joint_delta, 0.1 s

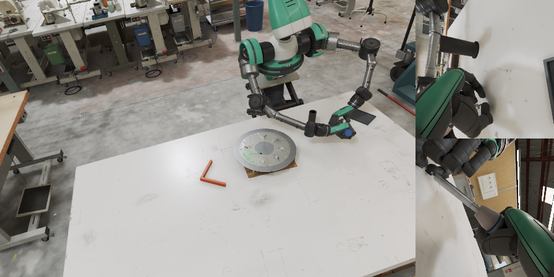R joints 66 10 -45 55 114 -40 -114, 709 83 49, 61 53 -59, -18 82 55, 0, tips 35 64 103, 20 37 69, 6 36 69, -9 31 64, -21 30 62. L joints 98 51 -101 93 128 -42 -109, 568 100 -1, 47 -24 -85, 46 89 0, 2, tips 17 -35 106, 18 -60 107, 7 -44 71, -10 -41 63, -21 -39 58. Torso joints 149. Base. Camera 1562 -770 1064, -75 12 -66, 26 96 -13

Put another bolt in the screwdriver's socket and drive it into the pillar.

R502501497501498500506500t499502499i500507487m500507488r499511492l501509486 L499499499499499501499501t500500500i500499501m499500502r500501503l500500501
